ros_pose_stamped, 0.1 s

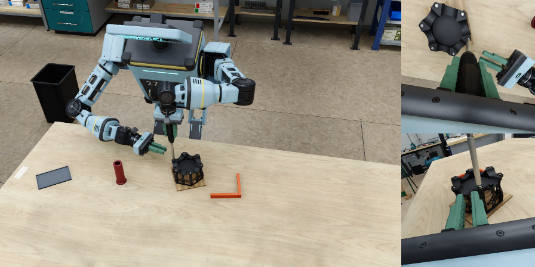R 441 74 864, 18 98 -10, 98 -19 0, 12. L 475 133 1000, -1 0 -100, 0 -100 0, 28. Base. Camera 1744 590 2098, -75 -19 -64, -23 97 -3
right_pose: {position: {x: 0.4413, y: 0.0743, z: 0.8645}, orientation: {x: -0.571, y: -0.473, z: -0.516, w: 0.428}}
right_gripper: {position: 0.0117}
left_pose: {position: {x: 0.4754, y: 0.1327, z: 1.0000}, orientation: {x: -1.000, y: 0.001, z: 0.007, w: 0.002}}
left_gripper: {position: 0.0280}
base: {forward: 0.0000, left: 0.0000, turn_left: 0.000}

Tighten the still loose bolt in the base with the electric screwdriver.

right_pose: {position: {x: 0.4412, y: 0.0744, z: 0.8645}, orientation: {x: -0.571, y: -0.473, z: -0.516, w: 0.428}}
left_pose: {position: {x: 0.4767, y: 0.1322, z: 0.9970}, orientation: {x: -1.000, y: 0.001, z: 0.006, w: 0.001}}
left_gripper: {position: 0.0000}
base: {forward: 0.0000, left: -0.0002, turn_left: 0.000}
